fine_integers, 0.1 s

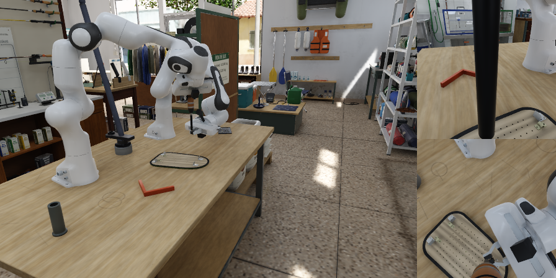R 441 49 349, -43 39 -81, 67 74 0, 33. L 443 60 158, -26 -96 -14, -97 26 0, 2. Camera 1134 -1221 605, -40 86 -32, 91 42 -2
44145,4853,34935,-9189,-23718,-2973,3278,44294,6019,15773,11059,-14346,9532,237

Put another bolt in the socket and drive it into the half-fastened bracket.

44142,4851,34639,-9199,-23744,-2956,2282,44291,5992,15836,11039,-14336,9537,528
